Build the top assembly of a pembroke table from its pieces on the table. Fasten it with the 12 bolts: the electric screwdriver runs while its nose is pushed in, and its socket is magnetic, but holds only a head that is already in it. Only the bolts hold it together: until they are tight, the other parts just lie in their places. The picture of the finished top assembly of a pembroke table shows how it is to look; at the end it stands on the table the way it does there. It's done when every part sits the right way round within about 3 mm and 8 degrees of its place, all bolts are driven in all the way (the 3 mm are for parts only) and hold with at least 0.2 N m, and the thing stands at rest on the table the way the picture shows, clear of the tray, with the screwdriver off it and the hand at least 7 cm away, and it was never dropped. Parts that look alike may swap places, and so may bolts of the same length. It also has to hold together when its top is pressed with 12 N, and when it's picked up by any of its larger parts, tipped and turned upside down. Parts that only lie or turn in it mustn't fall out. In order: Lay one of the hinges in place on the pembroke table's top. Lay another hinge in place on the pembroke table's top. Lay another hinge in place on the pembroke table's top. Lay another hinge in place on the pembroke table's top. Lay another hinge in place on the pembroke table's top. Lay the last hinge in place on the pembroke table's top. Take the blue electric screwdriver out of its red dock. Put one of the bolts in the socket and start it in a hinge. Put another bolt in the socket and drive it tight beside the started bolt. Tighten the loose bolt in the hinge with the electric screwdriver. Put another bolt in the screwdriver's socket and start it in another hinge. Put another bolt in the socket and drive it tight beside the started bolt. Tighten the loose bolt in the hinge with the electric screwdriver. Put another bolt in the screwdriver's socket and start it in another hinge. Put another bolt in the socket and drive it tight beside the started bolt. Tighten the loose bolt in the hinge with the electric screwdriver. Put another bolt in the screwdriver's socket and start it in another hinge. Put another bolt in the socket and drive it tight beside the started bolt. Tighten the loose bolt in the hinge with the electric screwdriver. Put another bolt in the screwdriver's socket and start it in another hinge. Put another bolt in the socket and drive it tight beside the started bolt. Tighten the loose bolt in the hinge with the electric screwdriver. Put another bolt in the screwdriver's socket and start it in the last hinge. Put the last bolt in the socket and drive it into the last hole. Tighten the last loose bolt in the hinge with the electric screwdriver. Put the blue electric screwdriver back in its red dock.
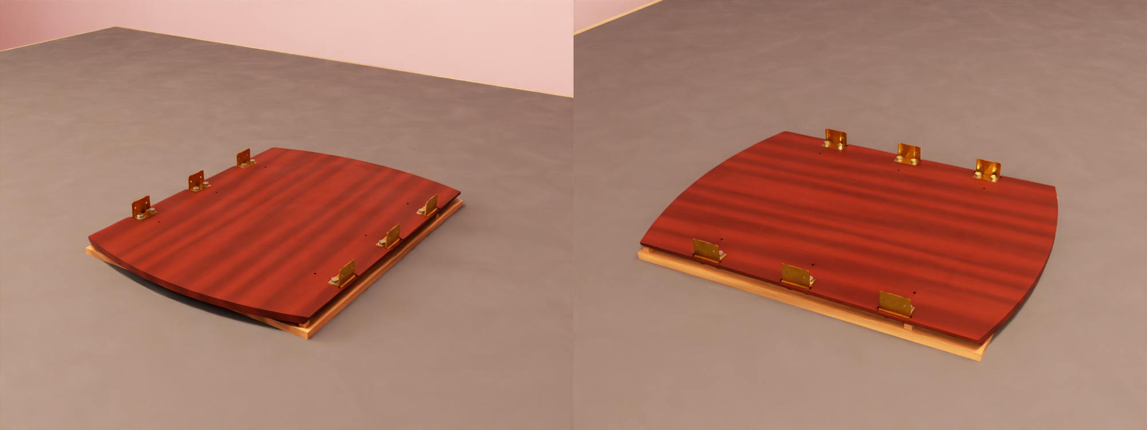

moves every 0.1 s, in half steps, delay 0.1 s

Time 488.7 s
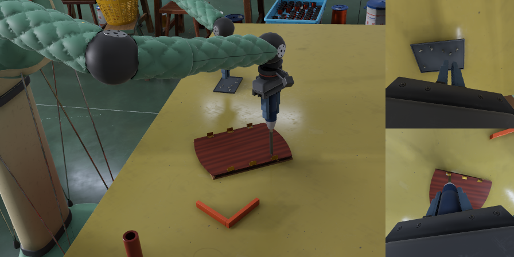C533 R546681541503600496425500434035e446591470 L518714677501600499440500420009e435613764

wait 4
R498496499
R499500496
R498504494
R498504494
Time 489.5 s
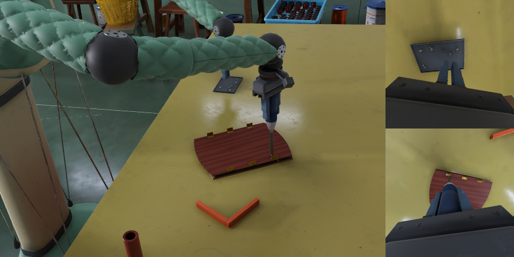C533 R547682541503600496425500434035e446592470 L518714677501600499440500420009e435613764

R496502495
R497500497
hold
R498498499
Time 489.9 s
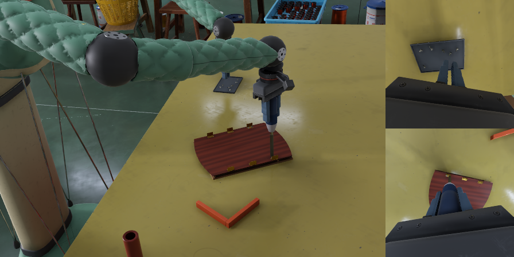C533 R547684540503600496425500434035e446592470 L518714677501600499440500420009e435613764

R498498499
R498500499
hold
R498498499
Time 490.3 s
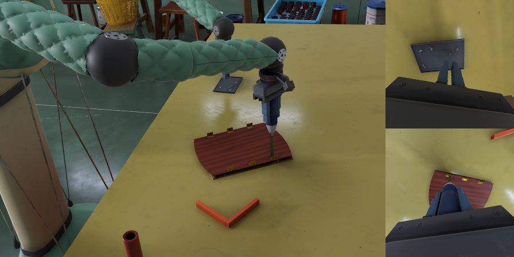C533 R547684540503600496425500434035e446593470 L518714677501600499440500420009e435613764

R498498499
R496498499
R496498499
R498498499
